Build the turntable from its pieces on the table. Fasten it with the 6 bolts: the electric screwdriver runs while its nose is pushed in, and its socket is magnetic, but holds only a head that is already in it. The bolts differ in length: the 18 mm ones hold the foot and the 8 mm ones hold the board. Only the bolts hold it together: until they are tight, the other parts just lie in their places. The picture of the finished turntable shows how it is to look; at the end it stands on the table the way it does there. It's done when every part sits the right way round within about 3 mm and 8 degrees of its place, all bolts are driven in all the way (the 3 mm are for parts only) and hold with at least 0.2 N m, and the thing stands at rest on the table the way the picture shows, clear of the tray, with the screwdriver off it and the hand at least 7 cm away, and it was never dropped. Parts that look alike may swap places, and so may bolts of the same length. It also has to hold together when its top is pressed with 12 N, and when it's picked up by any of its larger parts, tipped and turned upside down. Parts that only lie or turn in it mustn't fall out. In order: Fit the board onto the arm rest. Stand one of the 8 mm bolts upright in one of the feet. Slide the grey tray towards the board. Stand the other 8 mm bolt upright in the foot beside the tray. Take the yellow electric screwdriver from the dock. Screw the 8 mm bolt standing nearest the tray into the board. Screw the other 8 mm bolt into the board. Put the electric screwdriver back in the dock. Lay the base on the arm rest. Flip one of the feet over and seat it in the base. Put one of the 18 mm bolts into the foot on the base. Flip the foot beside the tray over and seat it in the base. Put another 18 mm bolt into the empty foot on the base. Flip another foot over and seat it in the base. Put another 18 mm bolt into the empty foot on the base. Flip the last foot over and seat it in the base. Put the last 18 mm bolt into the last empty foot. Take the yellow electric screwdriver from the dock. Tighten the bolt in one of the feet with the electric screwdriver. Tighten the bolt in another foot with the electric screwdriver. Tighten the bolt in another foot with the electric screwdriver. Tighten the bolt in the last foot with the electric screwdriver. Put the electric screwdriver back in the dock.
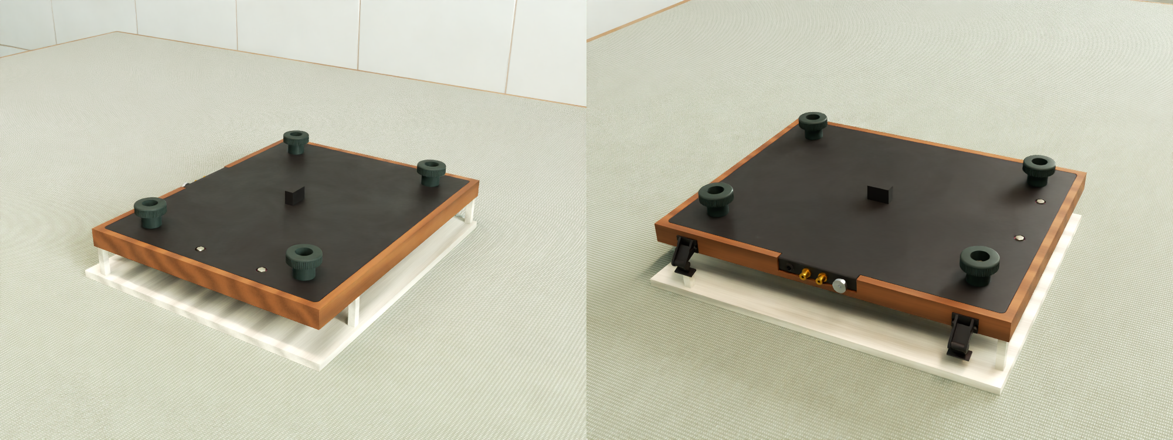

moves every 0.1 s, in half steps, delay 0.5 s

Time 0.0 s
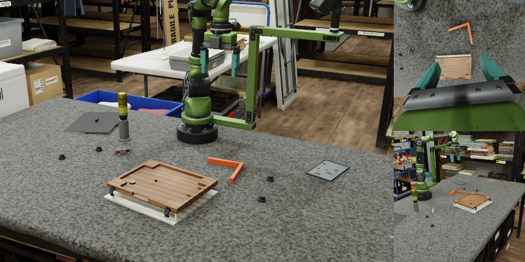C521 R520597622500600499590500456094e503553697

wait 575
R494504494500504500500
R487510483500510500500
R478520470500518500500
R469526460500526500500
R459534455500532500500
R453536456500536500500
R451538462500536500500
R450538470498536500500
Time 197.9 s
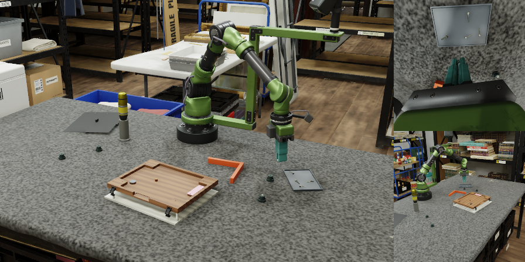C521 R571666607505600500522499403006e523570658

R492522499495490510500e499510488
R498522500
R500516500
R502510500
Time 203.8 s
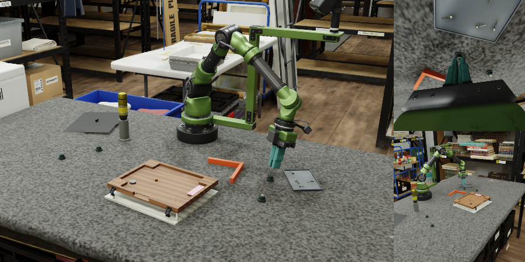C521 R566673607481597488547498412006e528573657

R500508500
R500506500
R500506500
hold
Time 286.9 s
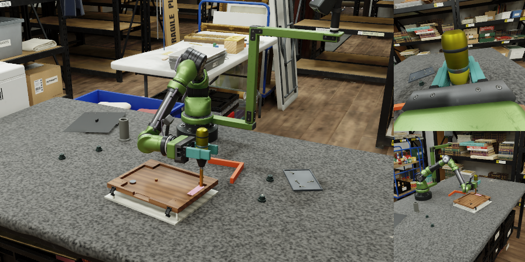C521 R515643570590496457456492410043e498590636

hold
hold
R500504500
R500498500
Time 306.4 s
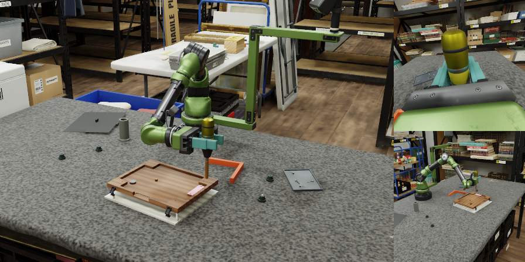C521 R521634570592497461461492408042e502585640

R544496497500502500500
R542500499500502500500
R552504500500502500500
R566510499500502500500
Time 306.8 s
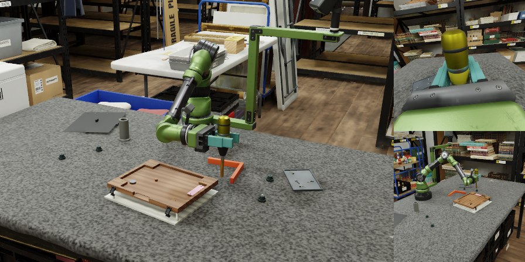C521 R534633569592497460460492409042e511583642

R572524497502504500500
R571540495e542522497
R556544496500502500500
R540538499
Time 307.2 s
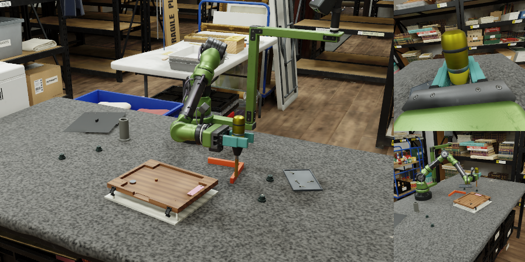C521 R544633569591497459458492409042e517582643

R522528500
R510522501
R500514500
R498510500
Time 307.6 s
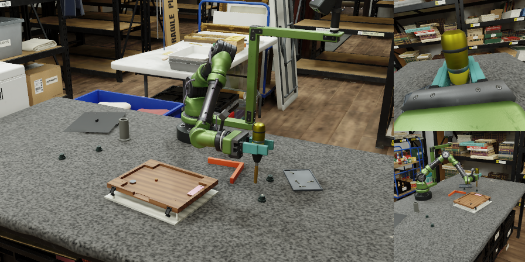C521 R559641568590497457457493410042e525586643

hold
R500502498
hold
hold
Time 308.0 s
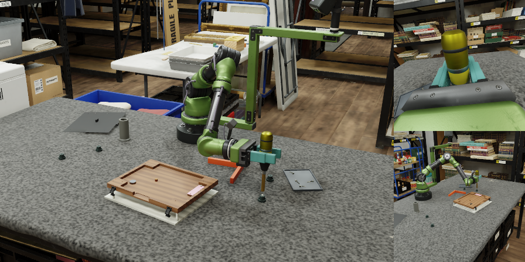C521 R562646568590497457456493410042e526589641

hold
hold
hold
hold
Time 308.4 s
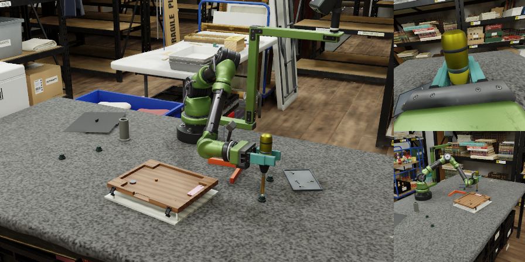C521 R562647567590497457457493410042e526590641

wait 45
R500502502
R500506502
R500506502502500500500
R500504500
R502504500
R502506500
R500506502
R498508502
R498506500
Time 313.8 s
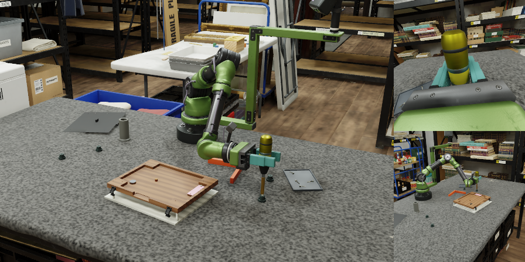C521 R561648568590497457457493410042e526590640

R500510500
R500510502
R500510502
hold
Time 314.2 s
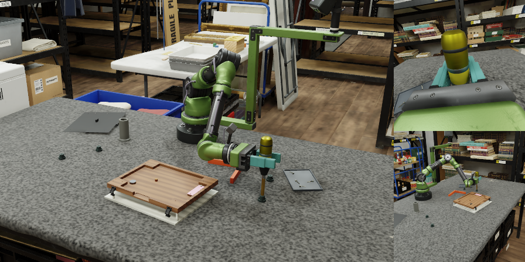C521 R562649568590497457457493410042e526591640

R500506500
R498502500500500500490
R498500502
R498500502
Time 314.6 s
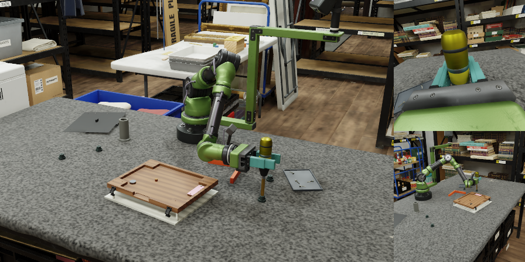C521 R562649568590497457457493410042e526591640

R500500500
hold
hold
hold
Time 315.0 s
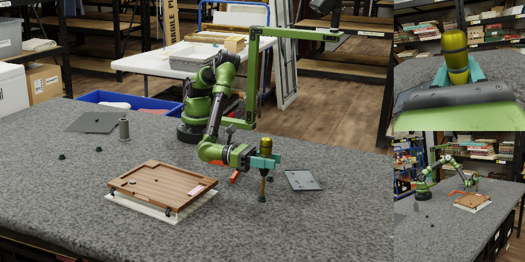C521 R562649568590496457457493410042e526591640

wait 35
R498498500
R498484500e505492508
R496464500
R492442497
R484434495
R474448494
R468466494
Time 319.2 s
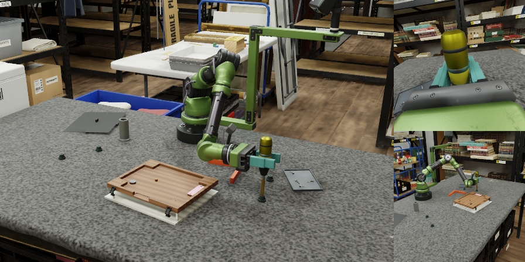C521 R561649568590497457457493410042e526591640

R462480493
R457484491
R439488487e477504488
R425490484
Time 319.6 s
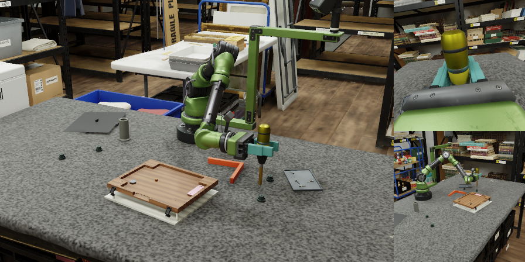C521 R558637567590497457457493410042e524584644

R427496486
R437498487
R451500490
R458498493
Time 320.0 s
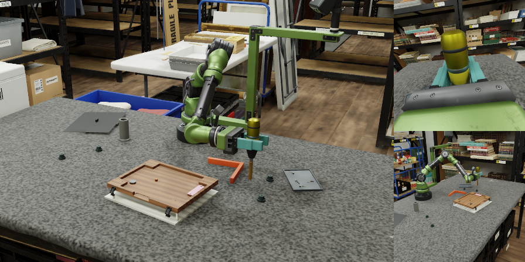C521 R548633565590497457456493410042e519583643

R450496492
R433498489
R417504482
R411508479e452534478
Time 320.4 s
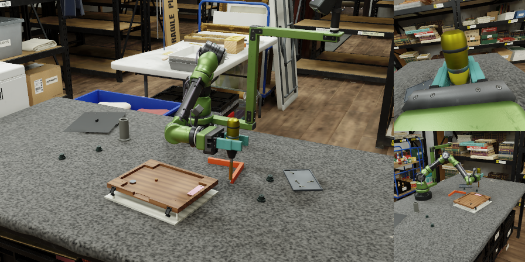C521 R534633563590497457457493410042e512586640

R421512484500502500500
R441514489
R466516493
R484518497
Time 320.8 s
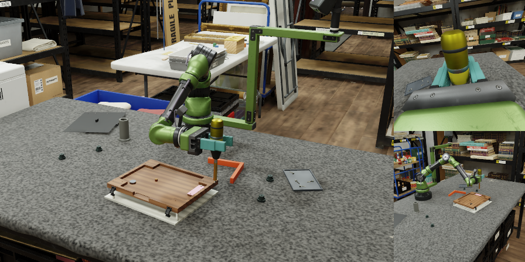C521 R523633561590497457457493410042e506587638

R496514500
R500508500
R500504498
R500504498
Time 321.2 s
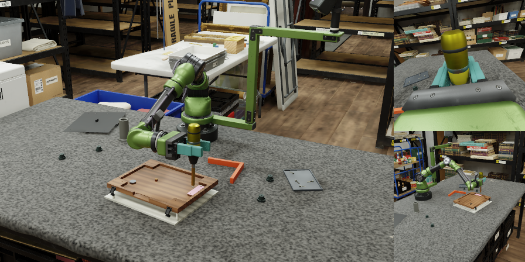C521 R507636558590497456456493410042e496595634

hold
hold
hold
hold
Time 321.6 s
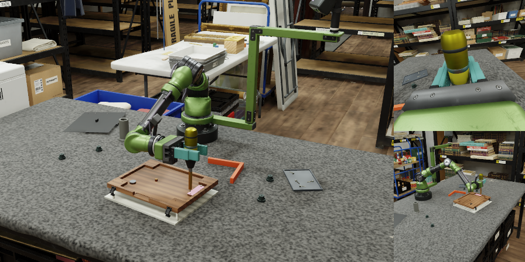C521 R506639557590497456456493410042e495597633

hold
hold
hold
hold
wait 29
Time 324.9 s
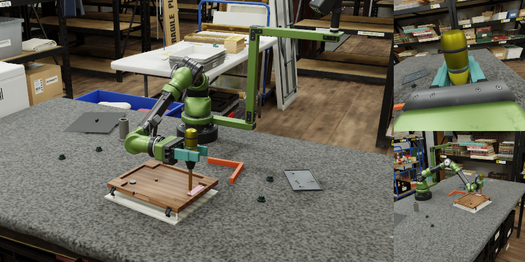C521 R507639557590497456456493410042e495597633

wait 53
R500500500
R500502500502500500500
R500504500
R500504500
hold
R500502500
hold
R500502500
R500502500
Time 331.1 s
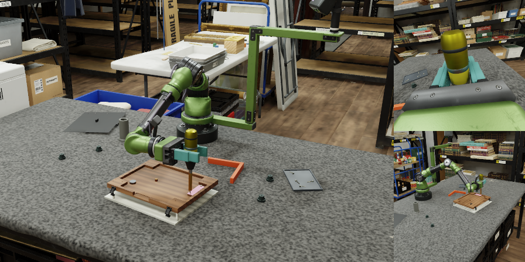C521 R507640557590497456456494410042e495597633

hold
R500504500
R500506500
hold
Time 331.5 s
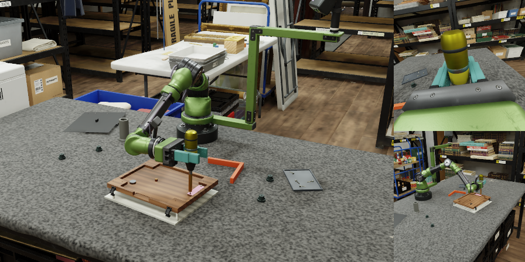C521 R507640557590497456456494410042e495598632

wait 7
R500500500
R500498500
R500498500
R500496500
R500498500
R502500500
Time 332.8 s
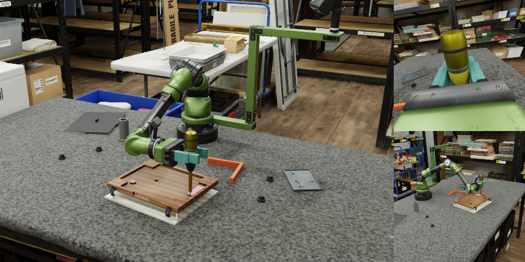C521 R507641557590497456456494410042e495598632

hold
R500500502
hold
R498498500
hold
R500500498
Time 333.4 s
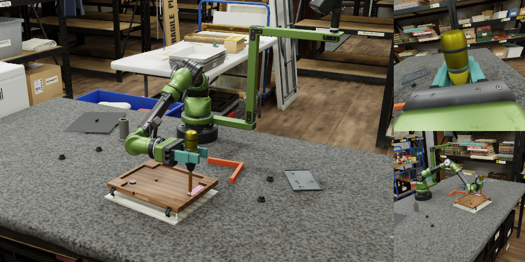C521 R507640557590497456456494410042e495598632

R500500498500500500500
hold
R502498500
hold
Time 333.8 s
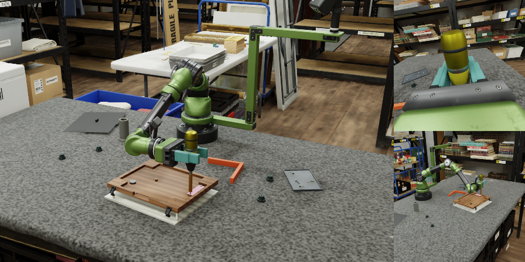C521 R507641557590497456456494410042e494598632

R502500502
R500500502
R500500500
R498502498
hold
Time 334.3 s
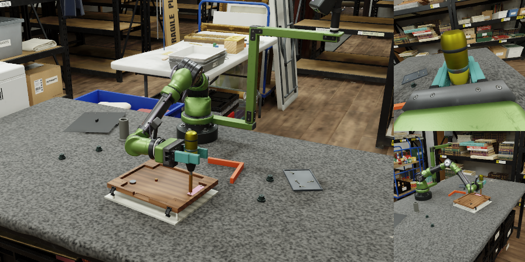C521 R507641557590497456456494410042e495598632

hold
hold
hold
hold
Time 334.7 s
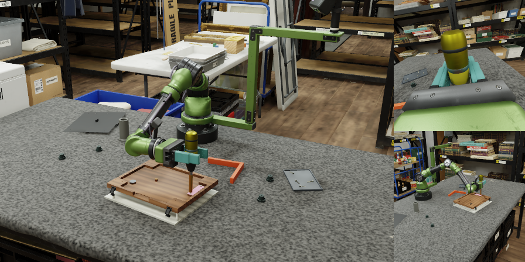C521 R507641557590497456456494410042e494598632

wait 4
R498500500
hold
R500502500
hold
hold
R502502502
R502502504
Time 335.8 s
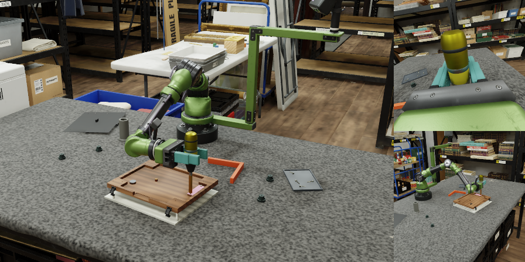C521 R506641557590497456456495410042e494598632

R500502504
R498502502
hold
R498504500
R498506500
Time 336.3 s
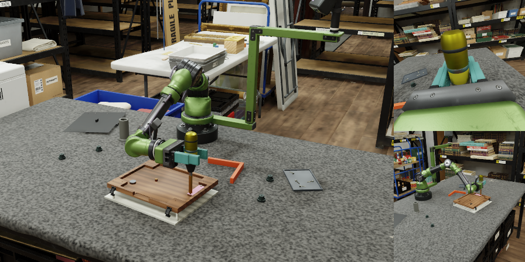C521 R507642558590497456456494410042e494598632

R500506500
R500506500
R502506500
R500508502
hold
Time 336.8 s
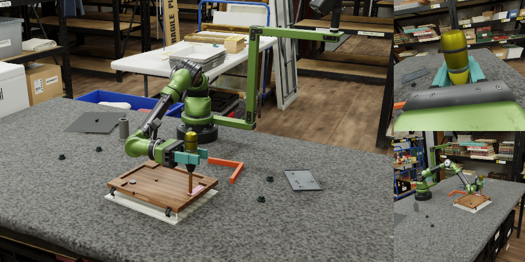C521 R507642558590496456456494410042e494598632

hold
R500508502
hold
R500508500
